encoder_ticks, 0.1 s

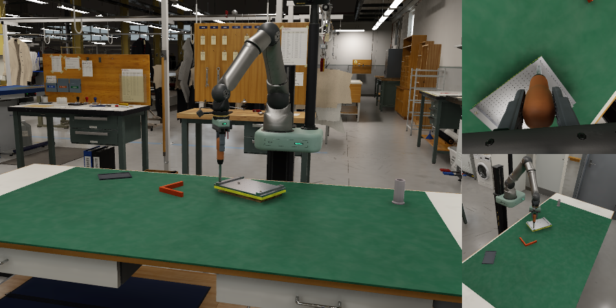R joints 1 35 -25 108 21 42 -158, 501 -174 189, 0 0 -100, -87 -50 0, 35. Torso joints 575. Base. Camera 2298 295 532, -95 -23 -20, -23 97 1
2061,2444,1764,3278,2288,2524,251,35,575,0,0,2048

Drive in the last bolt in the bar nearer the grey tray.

2062,2448,1766,3280,2291,2518,249,0,574,0,0,2048
